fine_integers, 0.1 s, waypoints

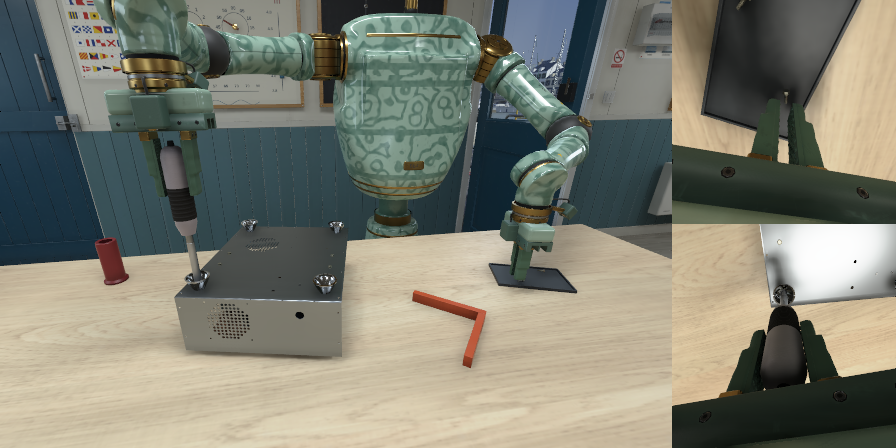R 532 -499 265, 0 1 -100, 10 100 1, 31. L 456 122 27, 0 1 -100, 97 -24 0, 10. Base. Camera 980 -355 364, -92 15 -35, 16 99 -1
53224,-49905,26524,1506,31339,151,3136,45627,12219,2742,-24695,-19327,-82,997,0,0,0

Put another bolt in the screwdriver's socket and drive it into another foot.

53220,-49882,26544,1496,31305,334,32,45535,12227,2771,-24708,-19316,-79,998,-1,8,0
